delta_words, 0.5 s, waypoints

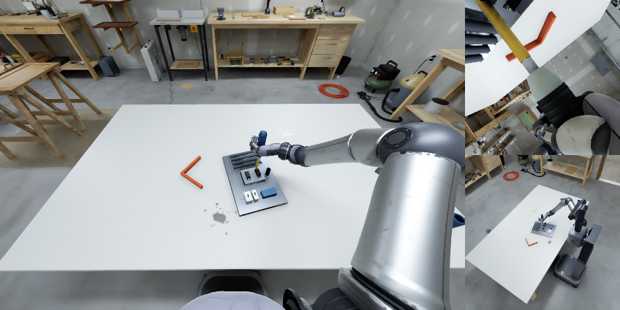R 97 461 469, -38 9 92, -90 19 -39, 0, tips 14 55 98, 17 61 105, 4 32 102, -10 44 100. Base. Head 0 50. Camera 1406, 0 76 65, 100 0 0

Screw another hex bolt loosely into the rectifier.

R down 6 away 2 tipaway 0t502512492i500493498m501495497r500500500 B500501500
